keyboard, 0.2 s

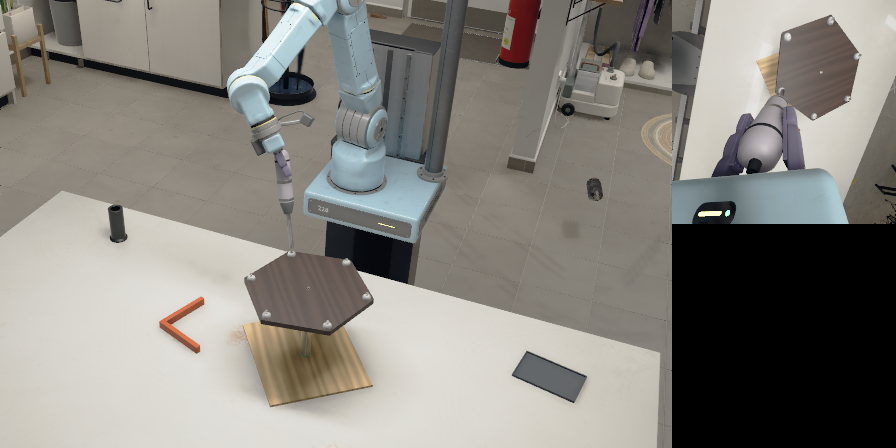R -61 876 1512, 46 84 -28, 13 -37 -92, 34. Base. Camera 1266, 3 56 83, 100 -6 0

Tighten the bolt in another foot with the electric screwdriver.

> r2 x34
